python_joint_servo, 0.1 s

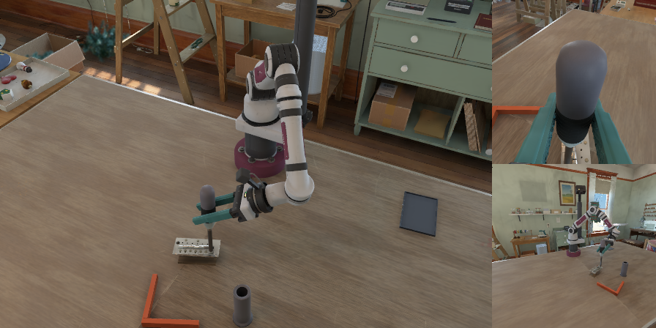R joints -36 43 96 -91 97 -69, 428 47 952, 31 -85 -43, -94 -34 -1, 34. Camera 989 457 1718, -66 -34 -67, -45 89 -1
arm.servo_j([-0.621, 0.755, 1.672, -1.593, 1.686, -1.201])
arm.gripper.move(0.034)

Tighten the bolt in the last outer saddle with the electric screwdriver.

arm.servo_j([-0.620, 0.751, 1.673, -1.590, 1.684, -1.203])
arm.gripper.move(0.000)
